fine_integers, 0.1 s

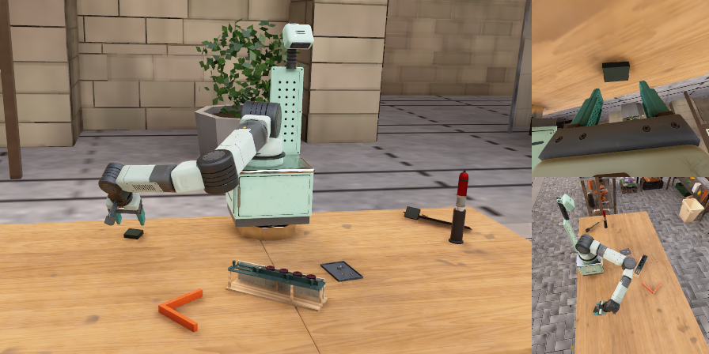R 13 -448 63, -61 17 -78, -27 -96 0, 66. Camera 1820 -398 693, -94 20 -26, 20 98 3
1343,-44830,6272,-28509,3859,10134,6557

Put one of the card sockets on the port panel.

1636,-44876,6104,-27167,5207,11498,6557
